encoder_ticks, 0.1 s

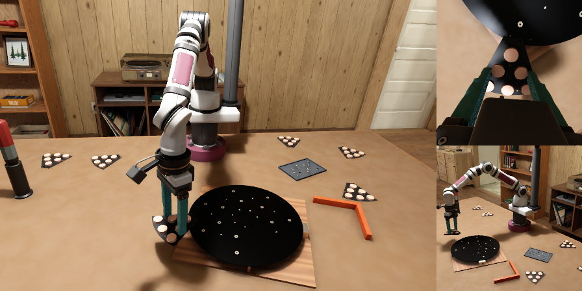R joints 14 48 77 -18 64 -148, 475 -121 88, 0 -1 -100, 89 46 0, 56. Camera 951 -117 520, -88 16 -46, 16 99 4
2207,2593,2930,1843,2772,362,56

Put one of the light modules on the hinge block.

2141,2590,2937,1857,2771,284,46
